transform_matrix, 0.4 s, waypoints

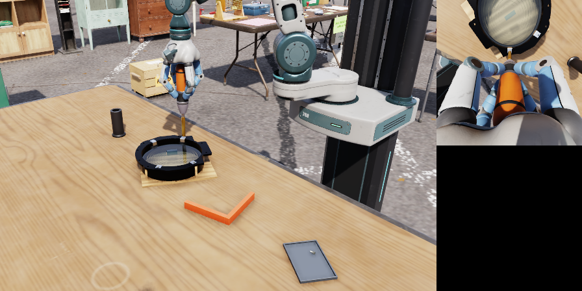R 454 -270 963, 0 0 -100, -22 -98 0, 27, tips 0 -23 156, 25 0 156, 0 23 157, -22 0 157. Base. Camera 1129 654 1354, -59 -67 -45, -75 66 0
matrix: 0.977 -0.215 0.003 0.454 -0.215 -0.977 0.002 -0.270 0.002 -0.002 -1.000 0.963; gripper: 0.027; thumb: 0.000 -0.023 0.156; index: 0.025 0.000 0.156; middle: 0.000 0.023 0.157; ring: -0.022 0.000 0.157
base: 0.000 0.000 0.000

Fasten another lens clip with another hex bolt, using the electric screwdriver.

matrix: 0.976 -0.216 0.002 0.454 -0.216 -0.976 0.003 -0.270 0.001 -0.003 -1.000 0.958; gripper: 0.013; thumb: -0.001 0.004 0.140; index: -0.013 -0.005 0.131; middle: -0.005 -0.018 0.128; ring: 0.022 -0.004 0.124
base: 0.000 0.000 0.001
